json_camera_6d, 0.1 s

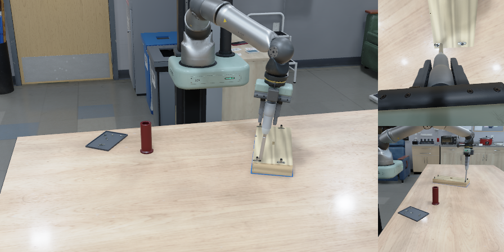R 247 -21 1533, -11 91 41, 98 17 -12, 35. Base. Camera 771, 0 -92 -39
{"arm": {"position": [0.247, -0.021, 1.533], "rotation": [0.176, -0.387, 0.905, 0.979, 0.167, -0.119], "gripper": 0.035}, "base": [0.000, 0.000, 0.000]}

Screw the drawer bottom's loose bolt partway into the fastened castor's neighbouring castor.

{"arm": {"position": [0.246, -0.021, 1.534], "rotation": [0.176, -0.387, 0.905, 0.979, 0.167, -0.119], "gripper": 0.025}, "base": [0.000, 0.000, 0.000]}
